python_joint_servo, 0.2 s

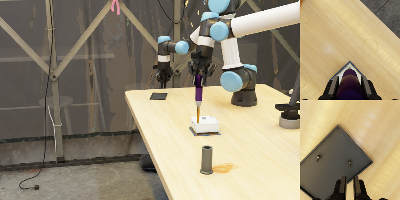R joints -48 12 121 133 90 -166, 480 -684 70, 0 0 -100, -88 -48 0, 10. L joints 37 9 95 108 107 82, 470 31 257, 22 20 -96, 71 -70 1, 32. Camera 979 1712 656, -16 -95 -27, -99 17 -1
right.servo_j([-0.832, 0.217, 2.104, 2.319, 1.569, -2.904])
right.gripper.move(0.010)
left.servo_j([0.645, 0.164, 1.667, 1.884, 1.866, 1.429])
left.gripper.move(0.032)

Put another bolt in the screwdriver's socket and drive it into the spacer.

right.servo_j([-0.832, 0.217, 2.105, 2.319, 1.568, -2.905])
left.servo_j([0.646, 0.167, 1.675, 1.896, 1.867, 1.430])
left.gripper.move(0.022)
